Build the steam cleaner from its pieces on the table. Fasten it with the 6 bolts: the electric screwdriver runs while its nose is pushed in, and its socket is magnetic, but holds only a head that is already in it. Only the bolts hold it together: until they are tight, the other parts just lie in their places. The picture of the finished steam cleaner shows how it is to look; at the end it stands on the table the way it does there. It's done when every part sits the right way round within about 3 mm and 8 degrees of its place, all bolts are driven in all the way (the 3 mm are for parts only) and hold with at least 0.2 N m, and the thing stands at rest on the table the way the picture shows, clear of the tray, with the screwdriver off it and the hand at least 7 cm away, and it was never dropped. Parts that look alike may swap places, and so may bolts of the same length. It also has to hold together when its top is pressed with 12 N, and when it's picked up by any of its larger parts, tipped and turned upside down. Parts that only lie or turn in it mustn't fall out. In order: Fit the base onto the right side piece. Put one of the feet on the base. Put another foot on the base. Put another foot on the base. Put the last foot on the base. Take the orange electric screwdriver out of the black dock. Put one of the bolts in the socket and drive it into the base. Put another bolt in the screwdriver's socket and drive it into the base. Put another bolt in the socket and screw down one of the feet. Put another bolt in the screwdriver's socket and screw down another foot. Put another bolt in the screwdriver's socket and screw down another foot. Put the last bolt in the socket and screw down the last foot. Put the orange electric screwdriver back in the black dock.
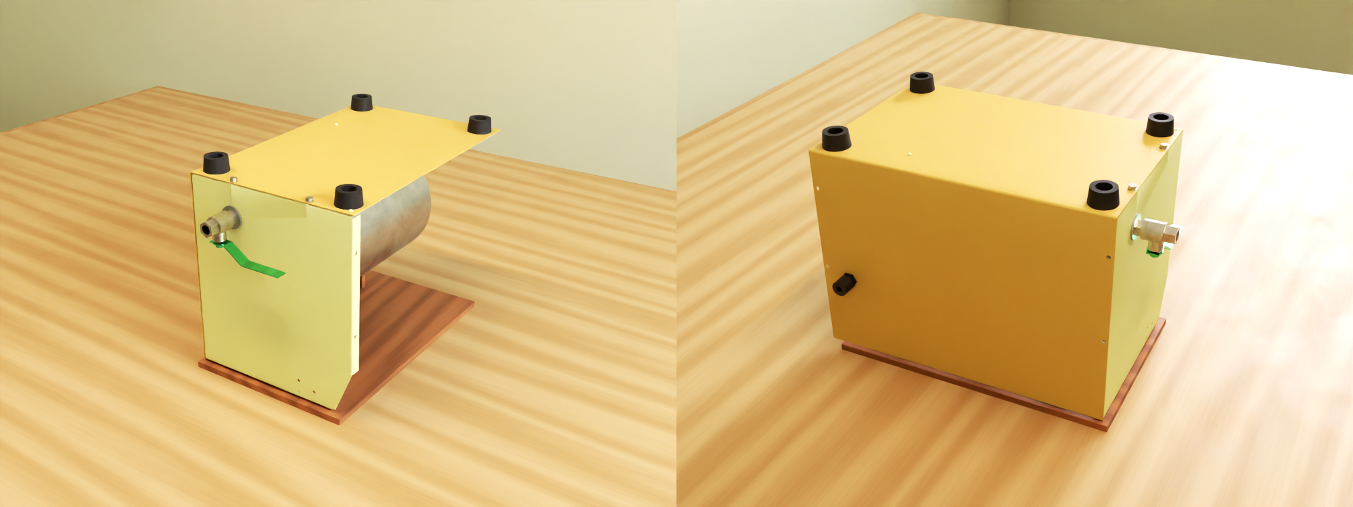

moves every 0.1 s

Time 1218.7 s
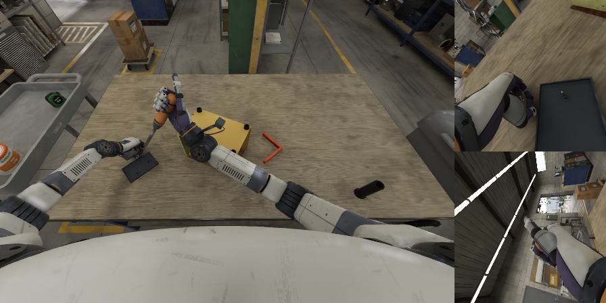C558 R447577346433426493485504599000t567594579i521536573m505531567r489529564l472541573e550626284 L388686362501600504469504405000t518460604i519446605m507457569r490460561l480461555e379603265 E500558

Li500503500m500500497r500500497l500500498
Lt500497499m500500497l500500498
Lm500500497r500499497l500500498
L500503499i500504499m500500497
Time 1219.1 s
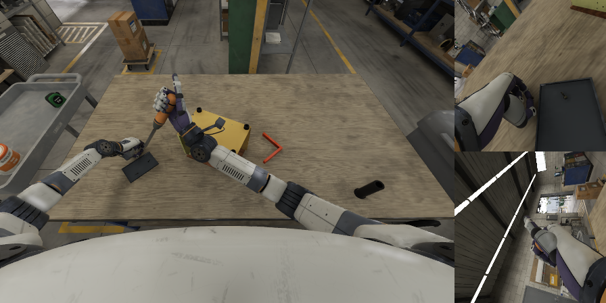C558 R447577346433426493485504599000t567594579i521536573m505531567r489529564l472541573e550626284 L388686362501600504469504405000t518460605i519446606m507457565r491459558l479460552e379603265 E500558

Lt501496499i501504499m500499498l500499499
Lm500499498r499499498
Lm500499499
L500503499t500496498r499499499l500499499
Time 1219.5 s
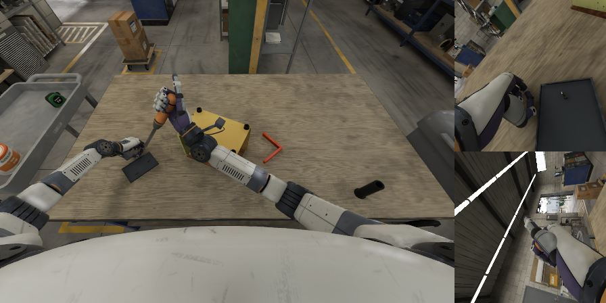C558 R447577346433426493485504599000t567594579i521536573m505531567r489529564l472541573e550626284 L388686362502600504469504405000t518459605i520446606m507455563r490458556l479459552e379603265 E500558

Lr500499499
Ll500499499
hold
hold
Le513520492
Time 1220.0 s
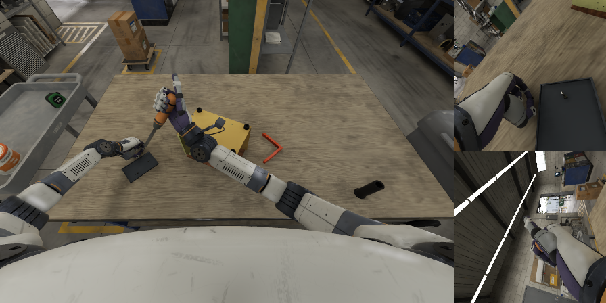C558 R447577346433426493485504599000t567594579i521536573m505531567r489529564l472541573e550626284 L388686362501600504469504405000t518459605i520446606m507455563r490457556l478458550e379603265 E500558

hold
L500501498
L500499498t500497499
L500496499t500498500i500502499m500500501r500500501l500500501
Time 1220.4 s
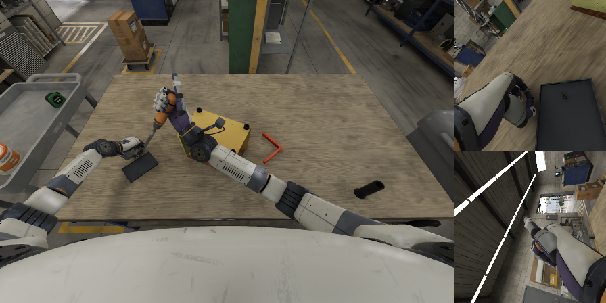C558 R447577346433426493485504599000t567594579i521536573m505531567r489529564l472541573e550626284 L388686362501600504469504405000t518459605i520446607m507455563r490457556l478458550e381607263 E500558

L499492499m500500502r500500502l500501502
L497486501i500503499
L493482502t500497498i500504498
L489478504m500500499r500500499l501500500
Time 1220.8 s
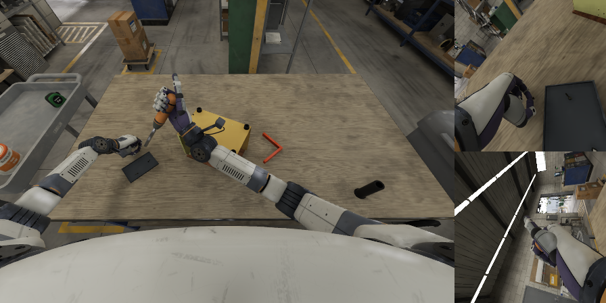C558 R447577346433426493485504599000t567594579i521536573m505531567r489529564l472541573e550626284 L386680362501600504469504405000t518459605i519446607m507455565r490457558l478459552e379605262 E500558

L488479503t501496498l500499499
L492487501i501504498
Lr500499499
Lm500500499
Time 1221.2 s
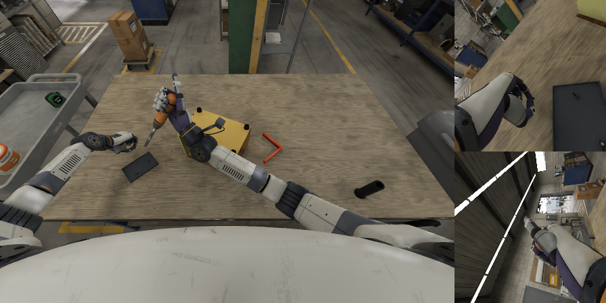C558 R447577346433426493485504599000t567594579i521536573m505531567r489529564l472541573e550626284 L383676363501600504469504405000t518459605i519446607m507455564r490457556l478458551e377602262 E500558

hold
hold
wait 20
Lt501497499
Li501505497
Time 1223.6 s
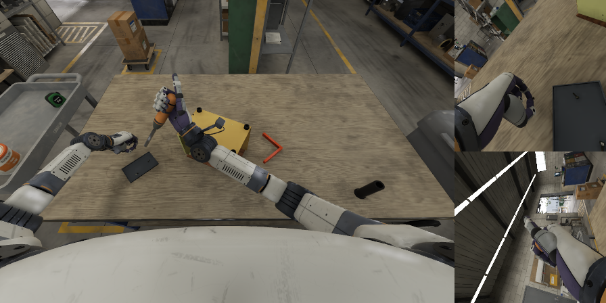C558 R447577346433426493485504599000t567594579i521536573m505531567r489529564l472541573e550626284 L383676363501600504469504405000t518459605i519446607m507455563r490457556l478458551e377602262 E500558

hold
hold
hold
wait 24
L500499500
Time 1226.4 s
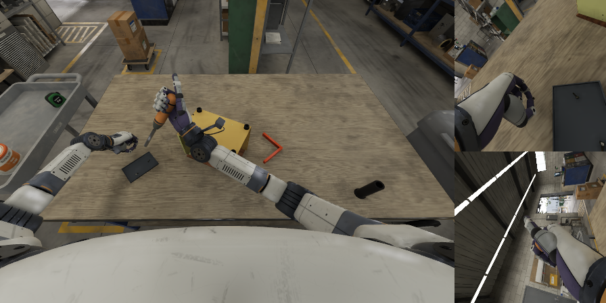C558 R447577346433426493485504599000t567594579i521536573m505531567r489529564l472541573e550626284 L383676363501600504469504405000t518459606i520447607m507455563r490457556l478458551e377602262 E500558

R503500499500501501500 L504496499498499498500
R507500498499502501500 L508491497495499495500
R512500498499503502500 L515484493491499492500
R514500497499503503500 L519479490488499491500
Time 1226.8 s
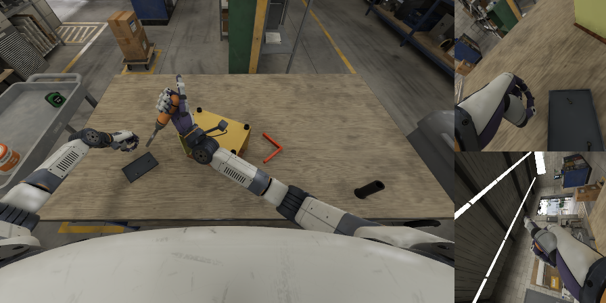C558 R451577346434425495488504599000t567594579i521536573m505531567r489529564l472541573e551628282 L388671361509600495470498405000t518459606i520447607m507455563r490457556l478458551e376601262 E500558

R517501497499504503500 L522474488487499489500
R519502496499505504500 L523470487486499488500
R521502496499506504500 L522467488486499488500
R523502496499506504500 L523467488486498488500
